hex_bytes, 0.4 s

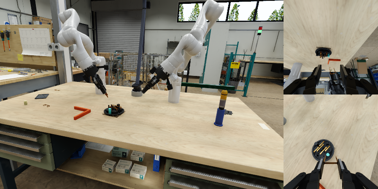R -216 231 857, 46 87 16, 23 6 -97, 35. L 32 210 814, -64 75 16, -25 -1 -97, 47. Camera 410, 1 29 96, 100 -3 0

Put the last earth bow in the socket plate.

8177778C49D7716537B1F92F77C6EE7F888B7F7721
